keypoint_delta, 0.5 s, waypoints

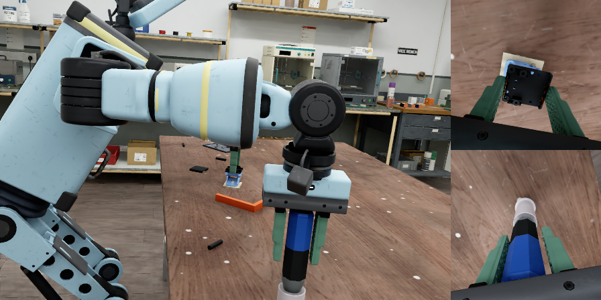R 121 268 527, 0 100 1, -100 0 7, 41. L 57 359 1274, 0 100 0, 18 0 98, 53. Base. Camera 422, 2 23 97, 100 -7 0

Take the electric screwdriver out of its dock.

R500500500461500503540501497 L500501500498500487502500513
